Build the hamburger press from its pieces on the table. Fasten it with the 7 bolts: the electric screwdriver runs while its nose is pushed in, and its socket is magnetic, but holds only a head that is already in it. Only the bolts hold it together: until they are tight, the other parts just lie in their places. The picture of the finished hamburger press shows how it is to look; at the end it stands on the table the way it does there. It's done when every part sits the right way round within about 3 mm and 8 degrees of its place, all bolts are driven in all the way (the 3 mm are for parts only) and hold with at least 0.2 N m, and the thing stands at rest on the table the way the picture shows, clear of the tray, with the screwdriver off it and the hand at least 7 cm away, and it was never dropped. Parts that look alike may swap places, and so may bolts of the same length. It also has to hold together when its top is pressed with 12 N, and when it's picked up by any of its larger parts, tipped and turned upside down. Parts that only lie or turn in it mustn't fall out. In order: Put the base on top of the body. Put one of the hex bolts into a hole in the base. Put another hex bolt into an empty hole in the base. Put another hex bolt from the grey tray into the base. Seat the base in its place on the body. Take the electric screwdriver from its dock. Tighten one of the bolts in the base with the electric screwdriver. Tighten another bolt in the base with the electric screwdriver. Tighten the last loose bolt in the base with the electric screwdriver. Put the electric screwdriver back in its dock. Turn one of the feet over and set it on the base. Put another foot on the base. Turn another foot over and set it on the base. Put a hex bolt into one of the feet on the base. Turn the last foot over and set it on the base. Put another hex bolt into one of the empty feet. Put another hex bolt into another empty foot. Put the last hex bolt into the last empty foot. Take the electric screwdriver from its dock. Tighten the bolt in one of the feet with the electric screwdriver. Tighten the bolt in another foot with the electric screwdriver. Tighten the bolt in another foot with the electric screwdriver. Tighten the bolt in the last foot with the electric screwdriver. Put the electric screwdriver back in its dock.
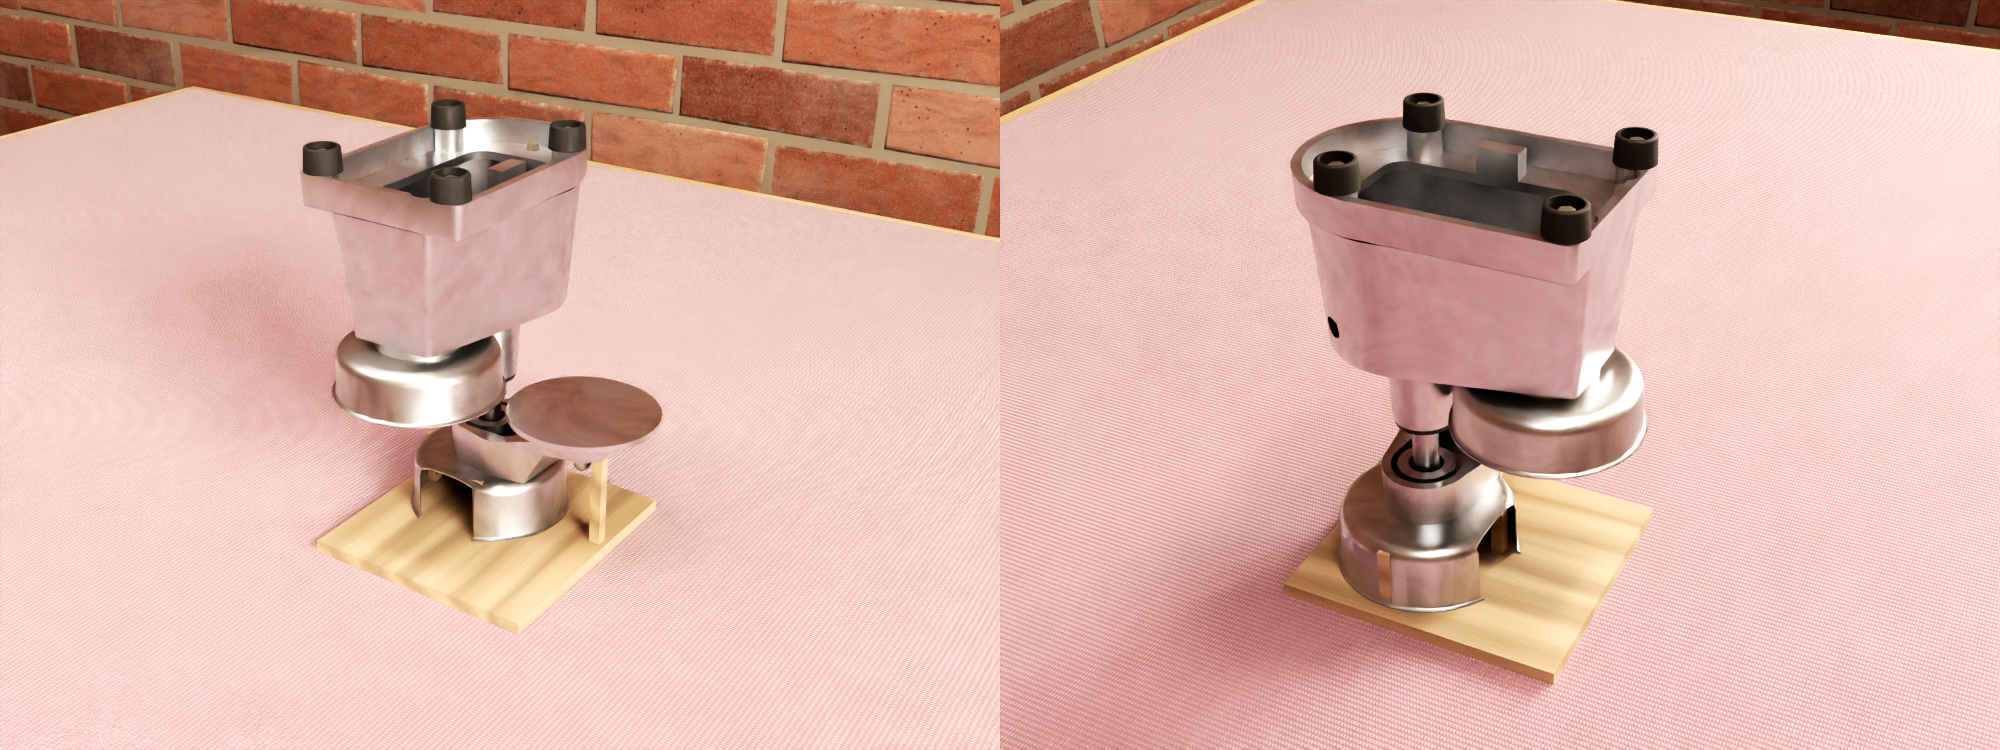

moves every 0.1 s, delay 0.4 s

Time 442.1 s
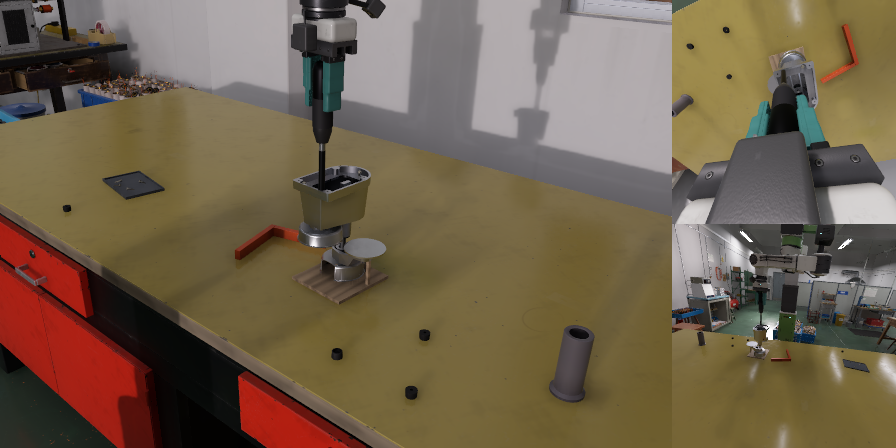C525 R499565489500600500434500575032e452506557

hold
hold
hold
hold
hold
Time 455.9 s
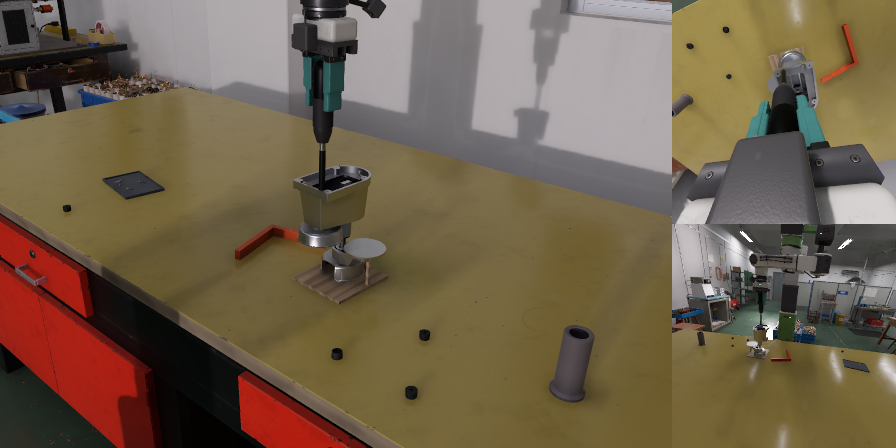C525 R499565490500600500434500575032e452506557

hold
hold
hold
R500499500
R500500500
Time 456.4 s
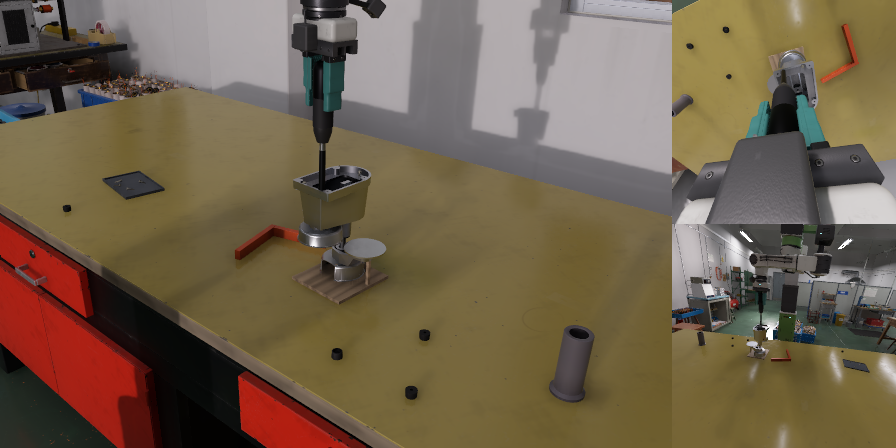C525 R499565490500600500434500575032e452506557

hold
hold
hold
hold
hold
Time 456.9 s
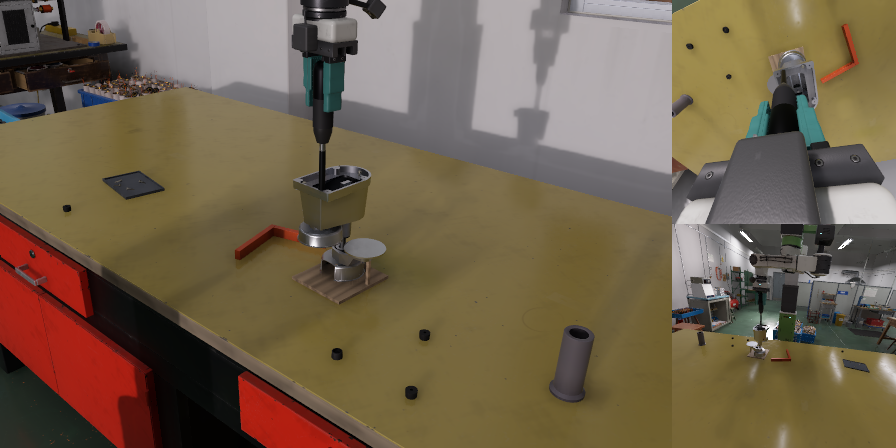C525 R499565490500600500434500575032e452506557

hold
hold
hold
hold
hold
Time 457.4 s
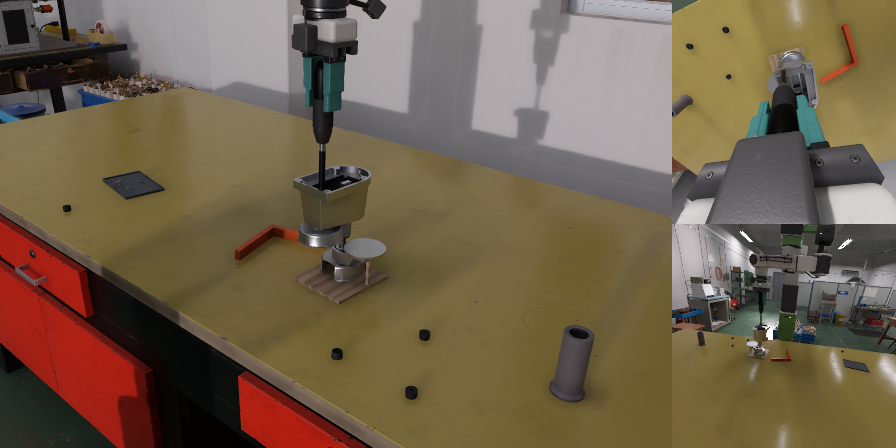C525 R499565490500600500434500575032e452506557

hold
hold
hold
hold
hold
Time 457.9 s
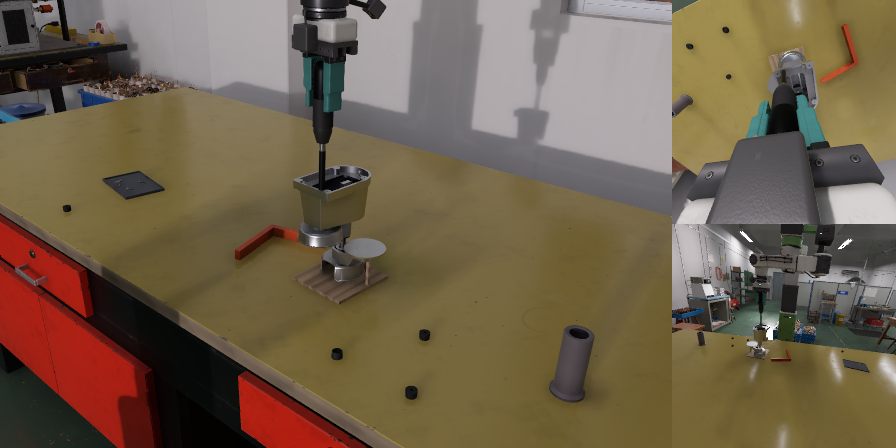C525 R499565490500600500434500575032e452506557

hold
hold
hold
hold
hold
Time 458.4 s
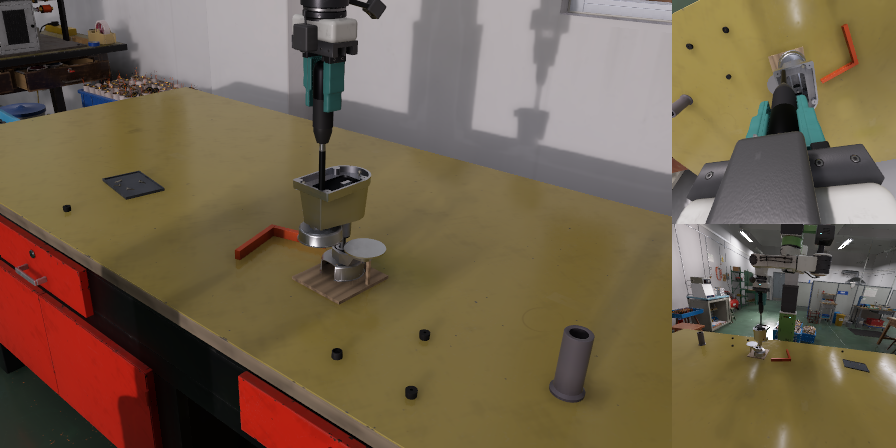C525 R499565490500600500434500575032e452506557

hold
hold
hold
hold
hold
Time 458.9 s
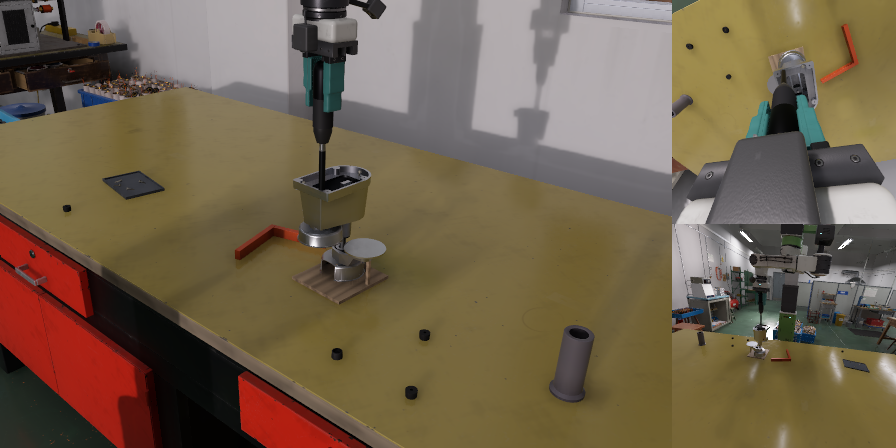C525 R499565490500600500434500575032e452506557

hold
hold
hold
hold
hold
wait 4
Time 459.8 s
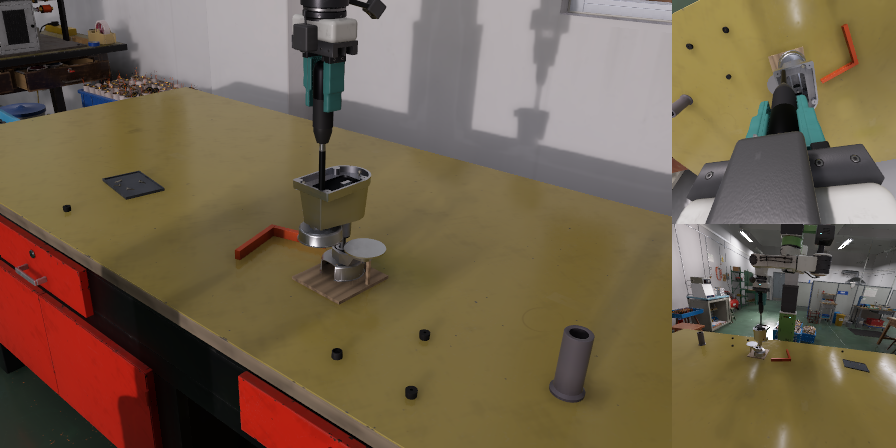C525 R499565490500600500434500575032e452506557

hold
hold
hold
hold
hold
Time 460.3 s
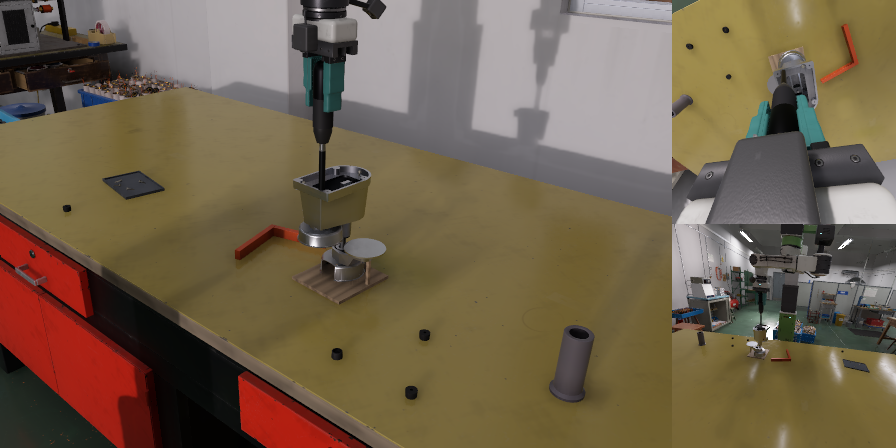C525 R499565490500600500434500575032e452506557

hold
hold
hold
hold
hold
hold
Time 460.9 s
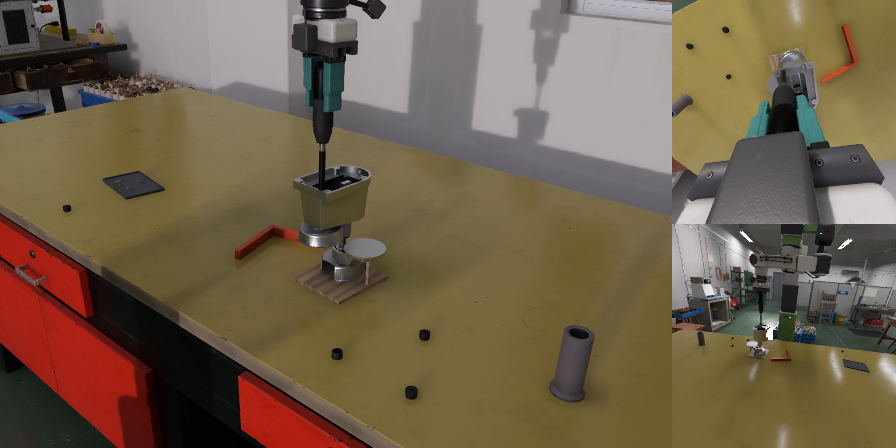C525 R499565490500600500434500575032e452506557

hold
hold
hold
hold
hold
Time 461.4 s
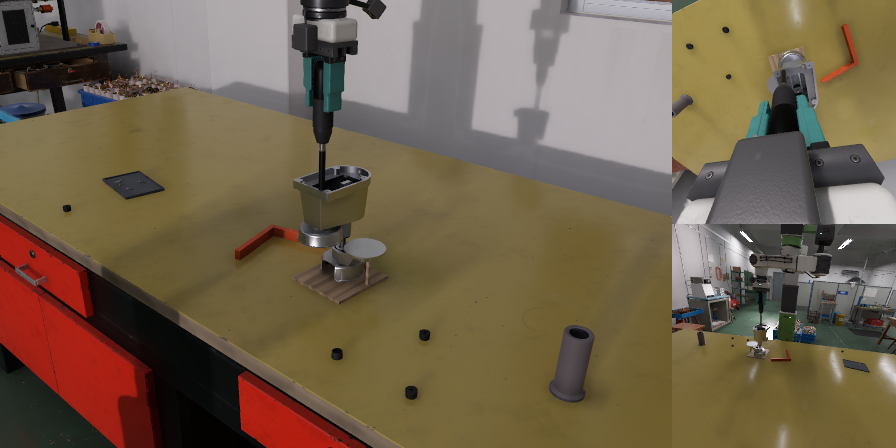C525 R499565490500600500434500575032e452506557

hold
hold
hold
hold
hold
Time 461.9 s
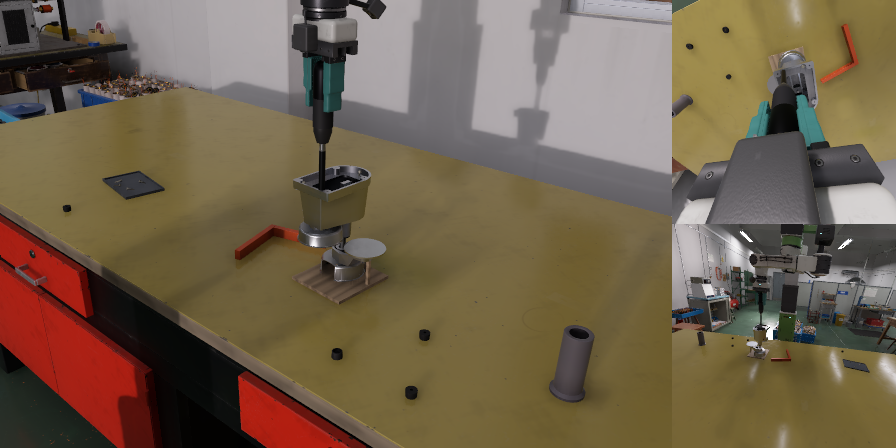C525 R499565490500600500434500575032e452506557

hold
hold
hold
hold
hold
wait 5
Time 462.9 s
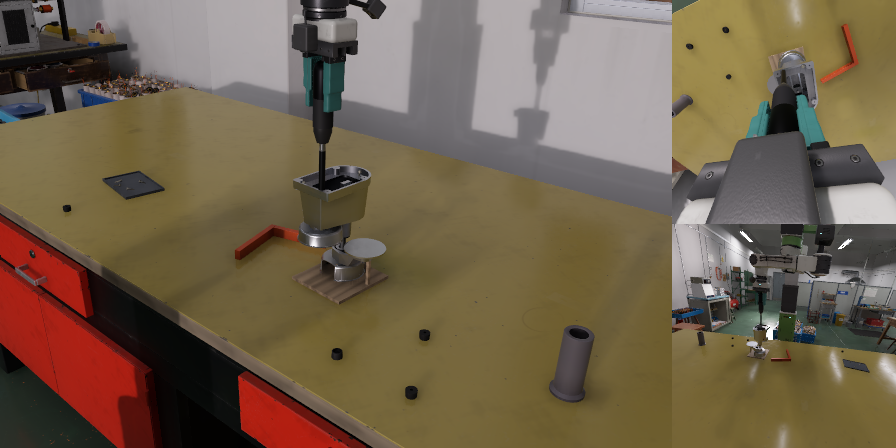C525 R499565490500600500434500575032e452506557

hold
hold
hold
hold
hold
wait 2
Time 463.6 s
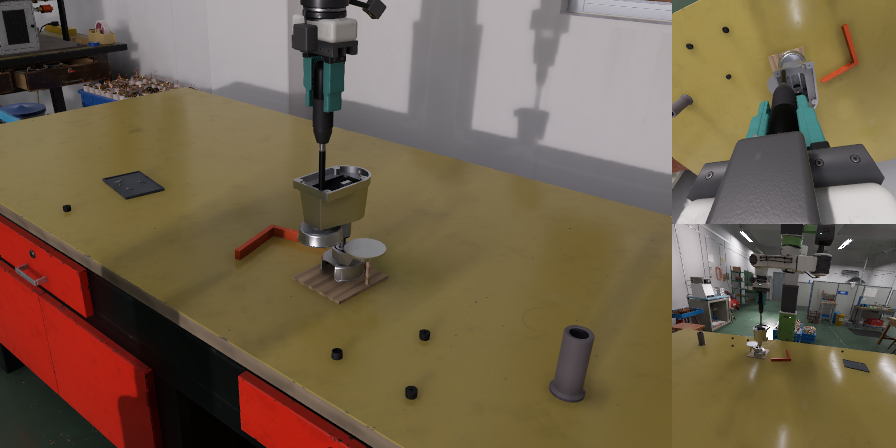C525 R499565490500600500434500575032e452506557

hold
hold
hold
hold
hold
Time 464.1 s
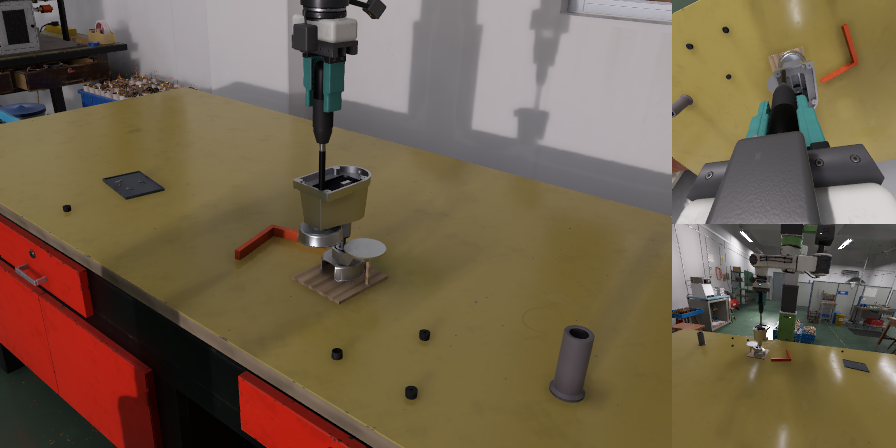C525 R499565490500600500434500575032e452506557

hold
hold
hold
hold
hold
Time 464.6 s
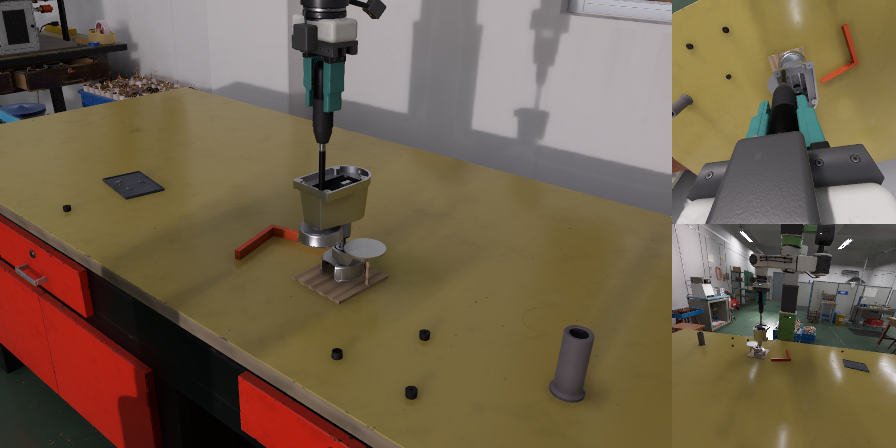C525 R499565490500600500434500575032e452506557

hold
hold
hold
hold
hold
hold
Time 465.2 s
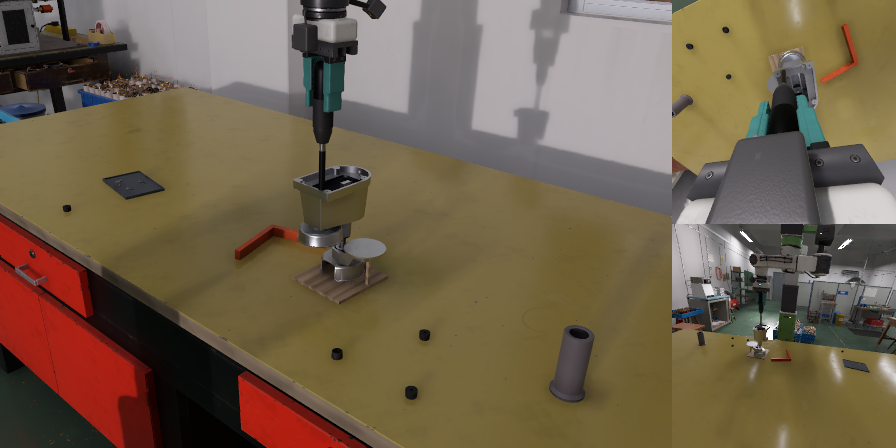C525 R499565490500600500434500575032e452506557

hold
hold
hold
hold
hold
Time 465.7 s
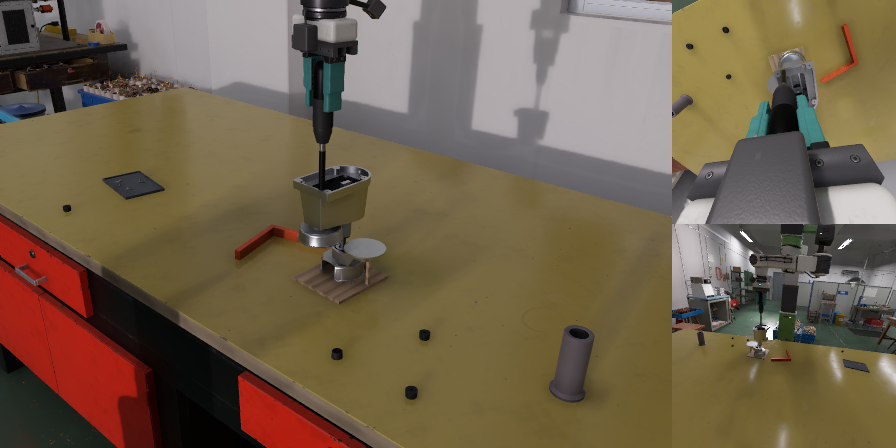C525 R499565490500600500434500575032e452506557

hold
hold
hold
hold
hold
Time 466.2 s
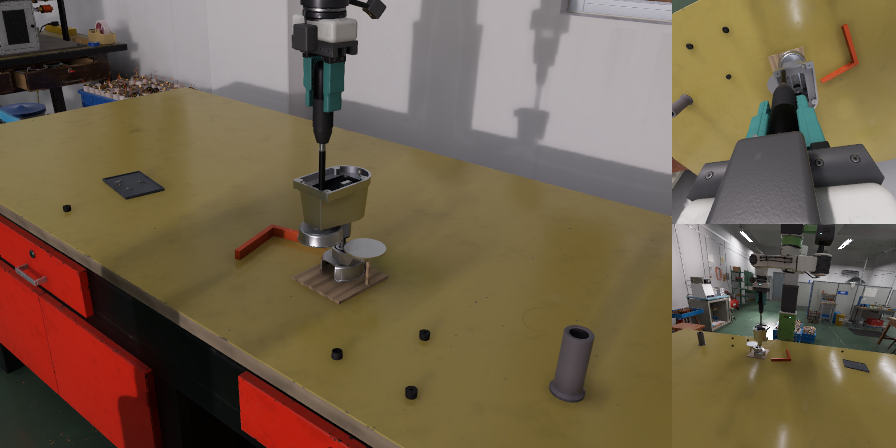C525 R499565490500600500434500575032e452506557

hold
hold
hold
R500500500
R500501500
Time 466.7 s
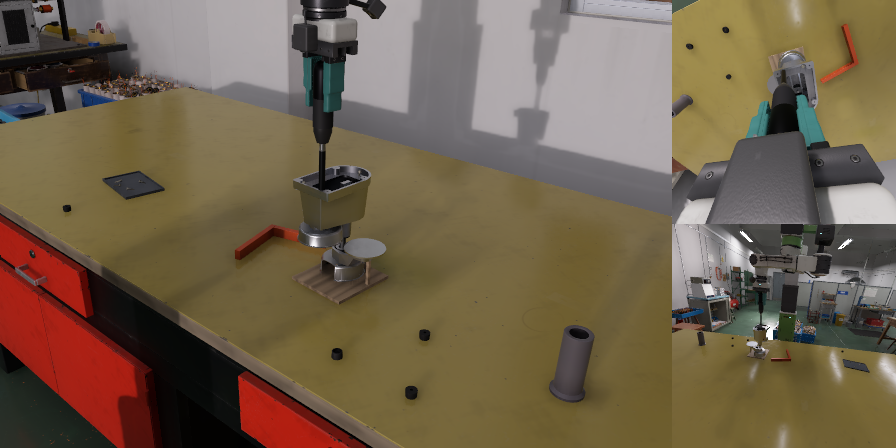C525 R499565490500600500434500575032e452506557

hold
R500502500
hold
R500502500
R500502500
hold
R500502500
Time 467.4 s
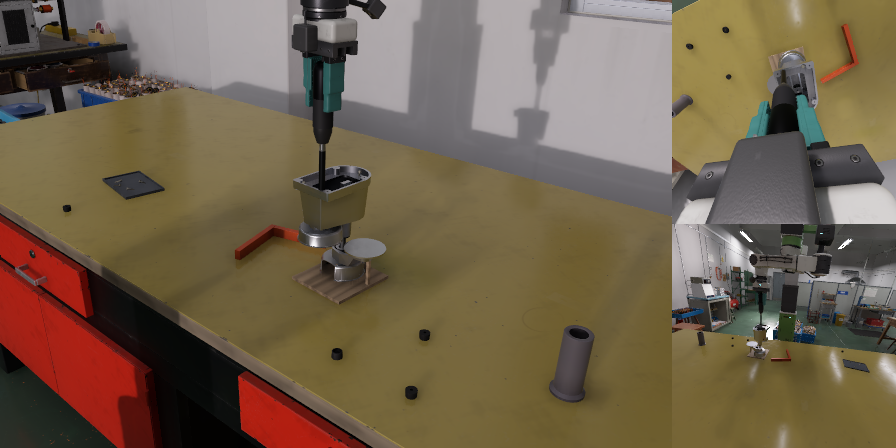C525 R499566490500600500434500575032e452506557

hold
R500503500
hold
hold
hold
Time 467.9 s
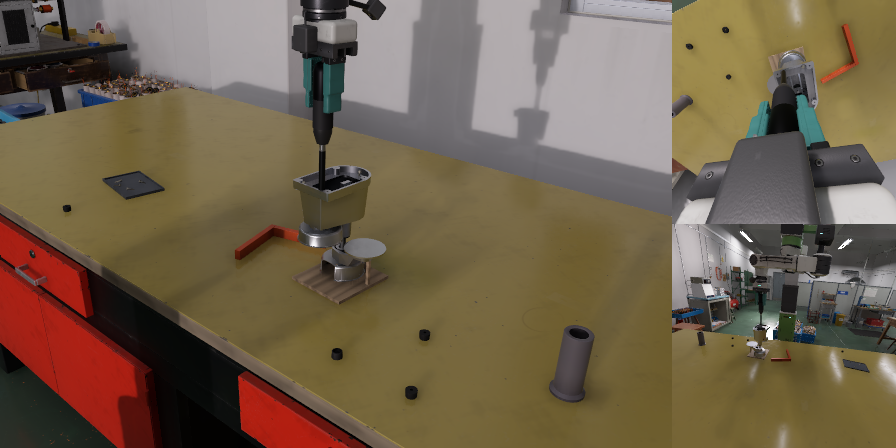C525 R499566490500600500434500575032e452506557

hold
hold
hold
hold
hold
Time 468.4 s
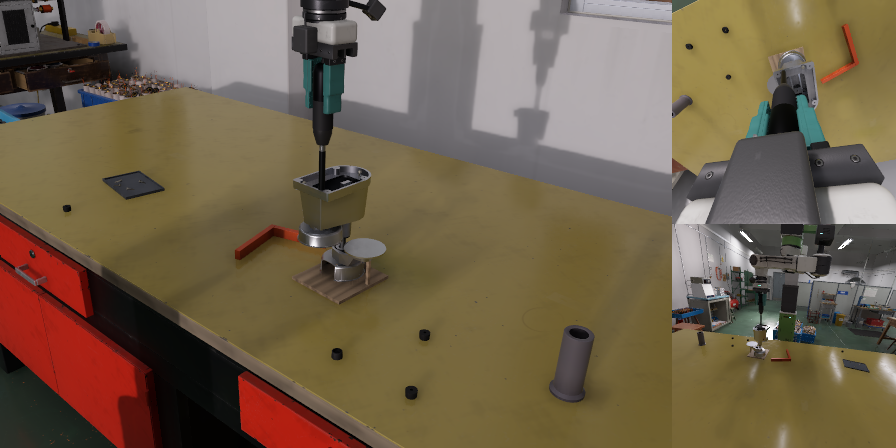C525 R499566490500600500434500575032e452506557

hold
hold
hold
hold
hold
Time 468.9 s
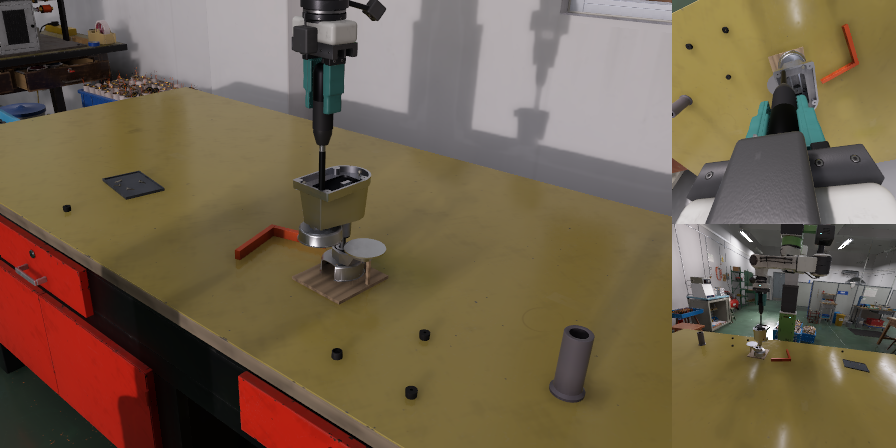C525 R499566490500600500434500575032e452506557

hold
hold
hold
hold
hold
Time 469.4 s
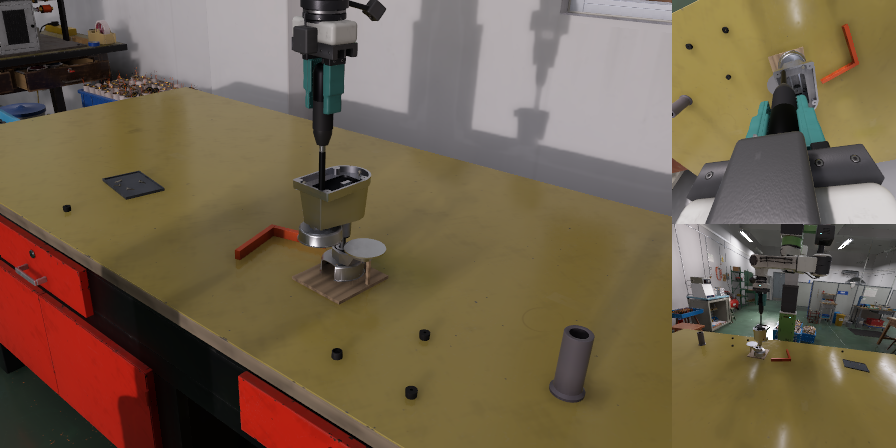C525 R499566490500600500434500575032e452506557

hold
hold
hold
hold
hold
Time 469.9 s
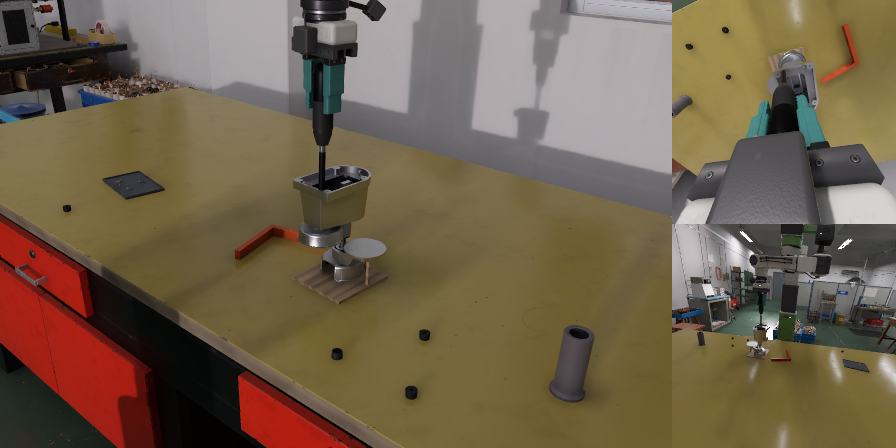C525 R499566490500600500434500575032e452506557

hold
hold
hold
hold
hold
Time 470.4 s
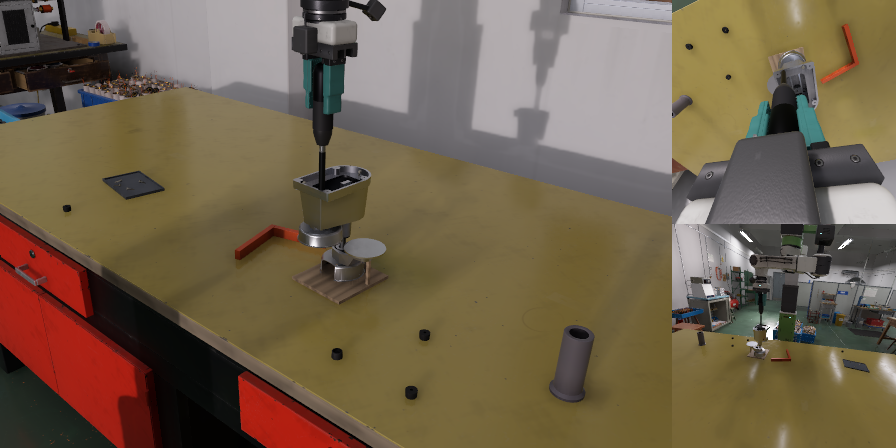C525 R499566490500600500434500575032e452506557

hold
hold
hold
hold
R500498500
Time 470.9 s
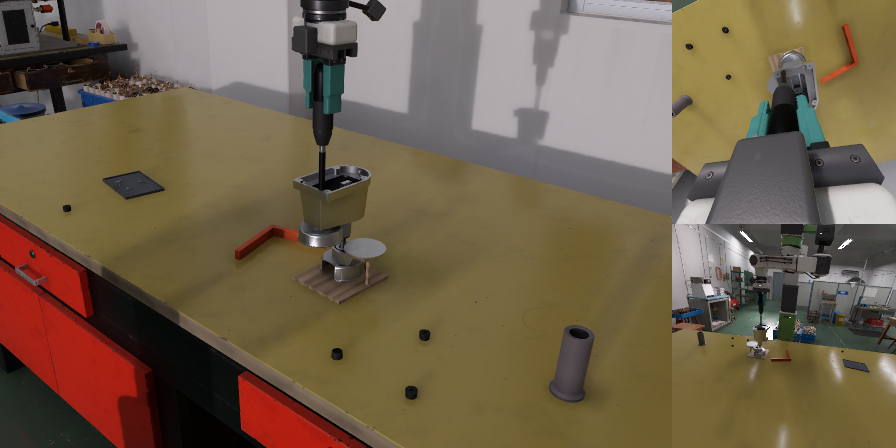C525 R499566490500600500434500575032e452506557

R499494500
R499492500
R499490499
R497490496
R495490494
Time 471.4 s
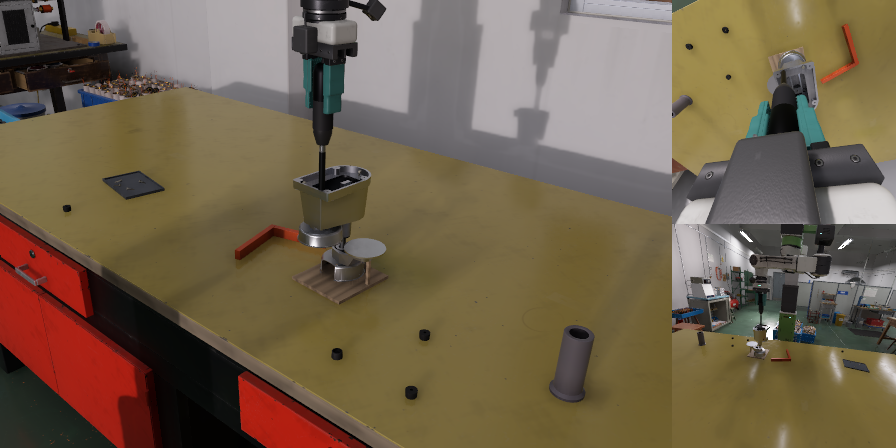C525 R499566490500600500434500575032e452506557

R496493496
hold
hold
hold
hold
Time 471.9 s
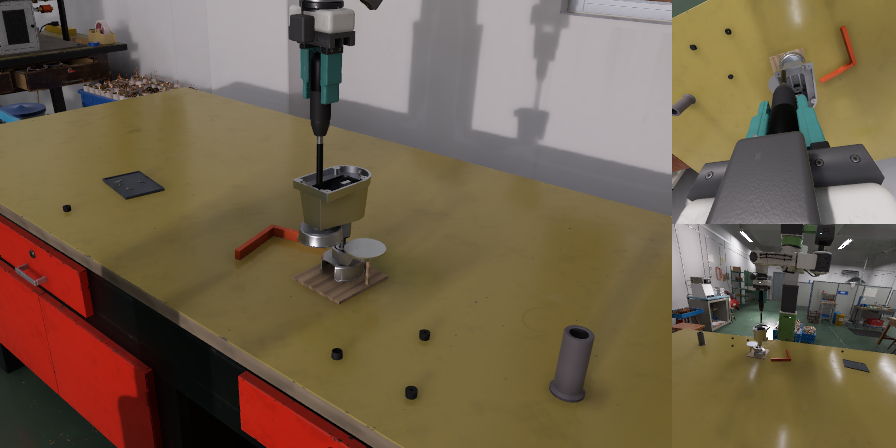C525 R498561488500600500434500575032e453504557

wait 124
R500498501500499500500
R503498504500494500500
R506497508500487500500
R509497513500480500500
R512498517500475500500e493498502
R514498518500471500500
R515498519500469500500
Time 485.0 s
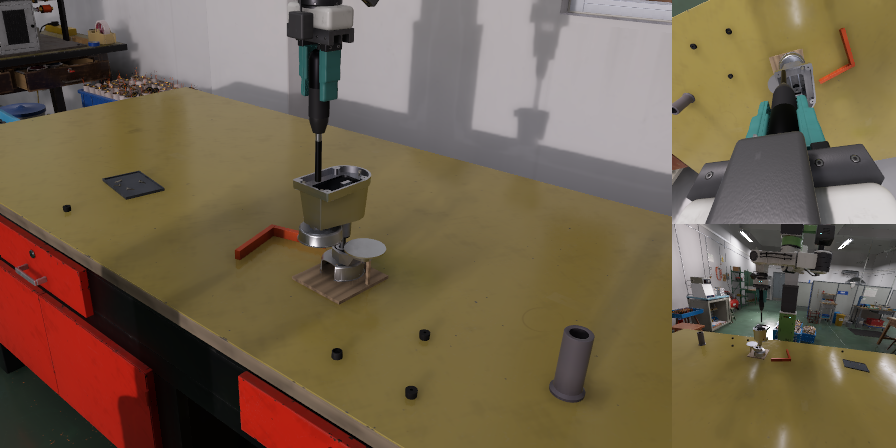C525 R498561489500600500429500571032e452504557

R515498521501469500500
R514500521501469500500
R514499520500470499500
R513499518500473499500
R512500516500478500500e499499499
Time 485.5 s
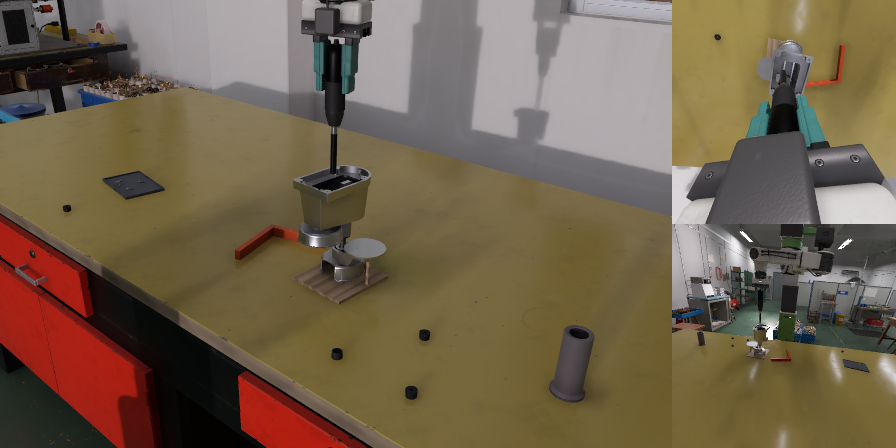C525 R505560498499600500404499528032e448504558

R510502514500485500500
R509503512501493500500
R507503509500498500500
R505500505
R501499502
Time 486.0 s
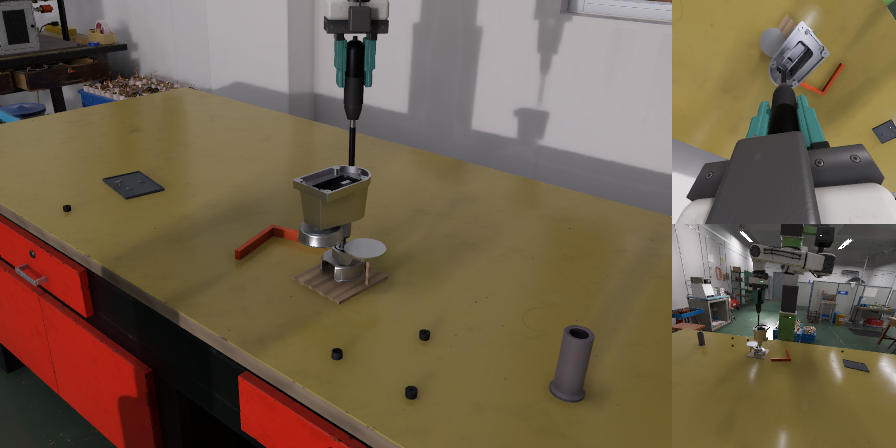C525 R512561508500600500402500481032e447504558

hold
hold
hold
hold
hold
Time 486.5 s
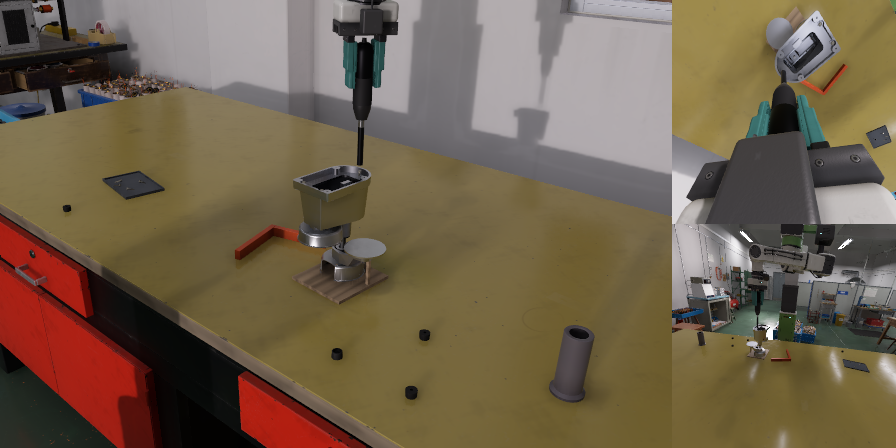C525 R515562512500600500403500477032e447505558

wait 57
R500498500500498500500
R501498500500494500500
R502499500500489500500
R502499500500483500500
R501499500500481500500
R501499500500483500500e501498500
R500499500500487500500
R500498500
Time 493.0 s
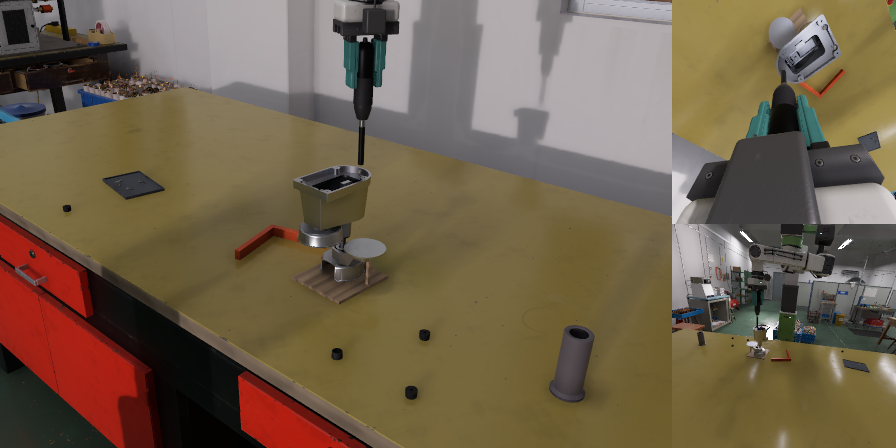C525 R515562512500600500407500462032e447506558

hold
hold
hold
hold
hold
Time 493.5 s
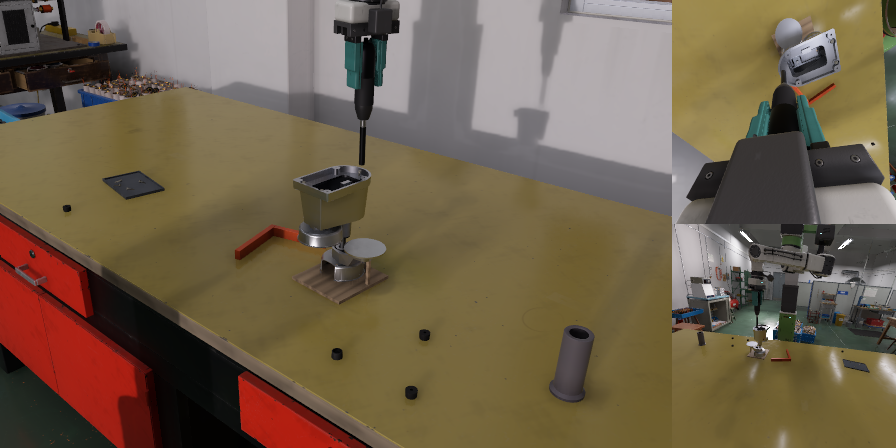C525 R516562512500600500416500446032e447506558

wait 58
R499502502
R497505504
R496506504
R498505503
R499504501
hold
hold
hold
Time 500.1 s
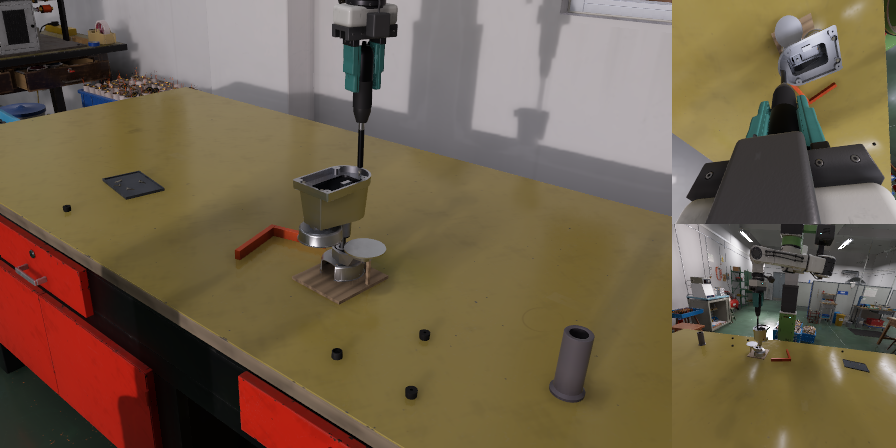C525 R515564513500600500416500446032e445507558

hold
hold
R500499500
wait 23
R500498500
R501498501
hold
R500499500
hold
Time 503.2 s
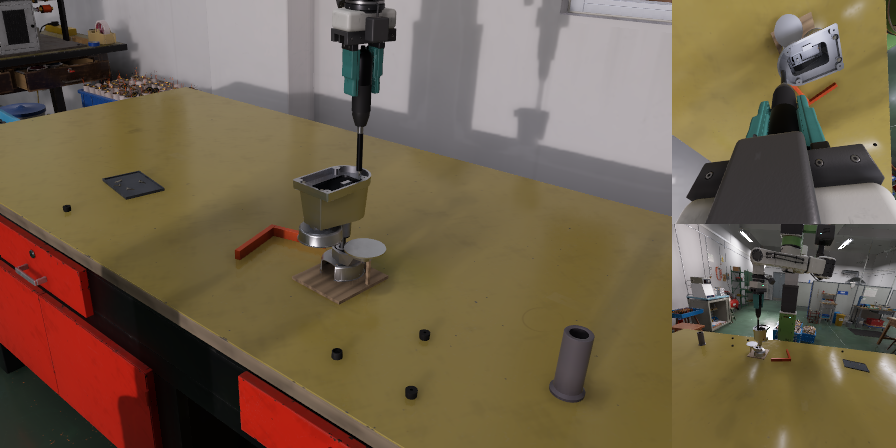C525 R514565514500600500416500446032e445508558

hold
hold
hold
hold
hold
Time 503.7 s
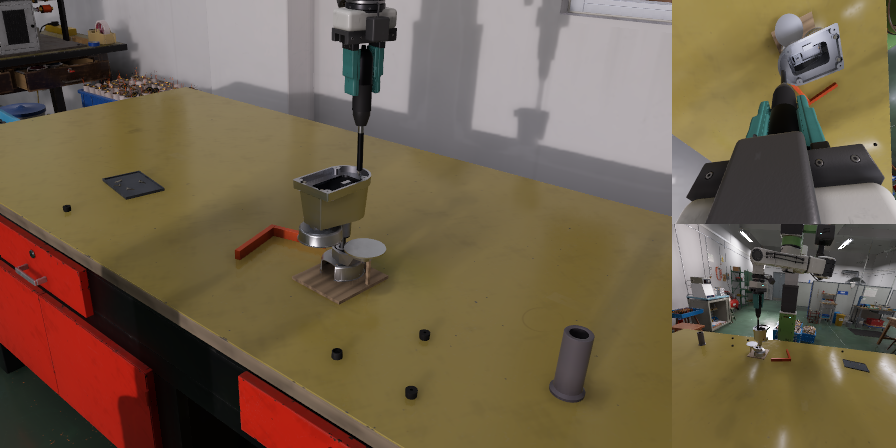C525 R515565514500600500416500446032e445508558

hold
hold
hold
hold
hold
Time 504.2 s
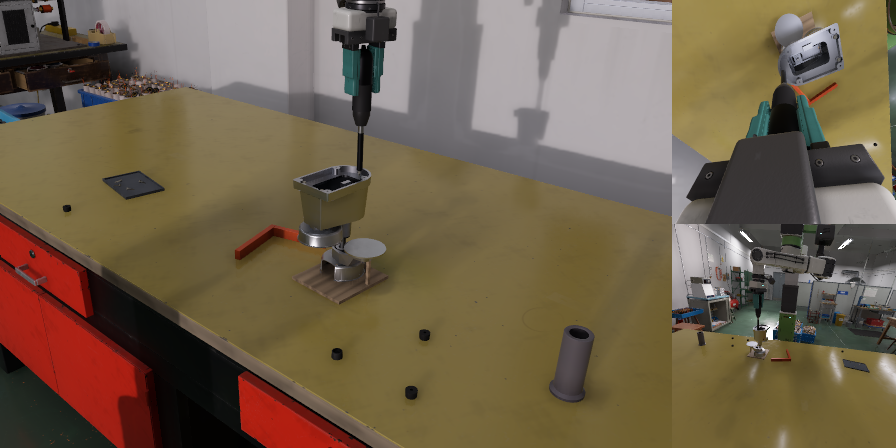C525 R515565514500600500416500446032e445508558

hold
hold
hold
hold
hold
